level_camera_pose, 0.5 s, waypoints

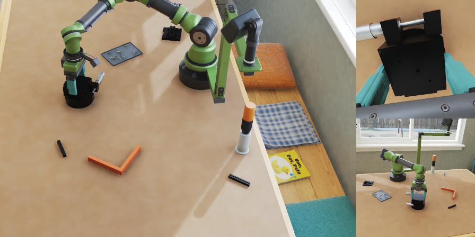R -318 1276 1461, 0 100 1, -22 1 -98, 82. Camera 1354, 3 70 71, 100 -4 0
R421819615500600501478501402082

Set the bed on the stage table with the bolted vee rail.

R421820615500600501478501402093
